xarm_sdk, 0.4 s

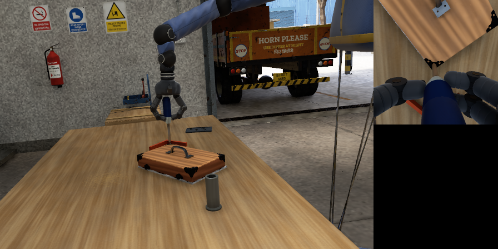R 853 -60 927, 7 0 -100, 96 27 7, 20, tips 0 -22 158, 15 20 160, -15 21 160. Base. Camera 542 1303 1222, 16 -96 -23, -99 -15 -8
arm.set_servo_cartesian([852.7, -60.0, 926.6, 176.1, 0.9, 105.4])
arm.set_gripper_position(113)
arm.move_thumb(0.0, -22.4, 157.6)
arm.move_index(15.2, 19.6, 159.8)
arm.move_middle(-15.2, 21.1, 159.8)
base.move(0.0, 0.0, 0.0)

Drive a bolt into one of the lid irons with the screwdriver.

arm.set_servo_cartesian([852.1, -59.3, 925.8, 176.1, 0.9, 105.4])
arm.set_gripper_position(30)
arm.move_thumb(0.0, -7.4, 150.0)
arm.move_index(15.2, 8.6, 155.2)
arm.move_middle(-15.2, 6.7, 152.5)
